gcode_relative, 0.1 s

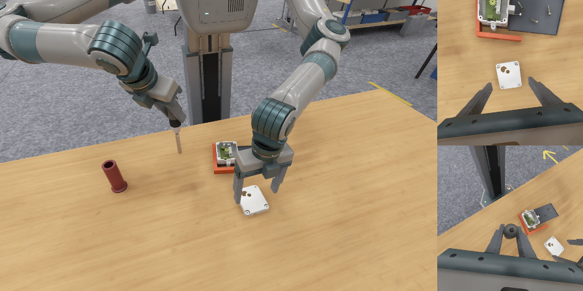R 465 -263 215, -35 35 -87, 71 71 0, 32. L 680 -96 60, -2 0 -100, 1 100 0, 102. Base. Camera 994 -313 589, -69 23 -69, 32 95 0

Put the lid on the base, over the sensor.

T1 G91 G1 X0.0 Y0.0 Z0.0 A0.0 B0.0 C0.0 S22.5
T2 G91 G1 X-4.1 Y-0.3 Z-8.7 A0.0 B0.0 C0.5 S97.7
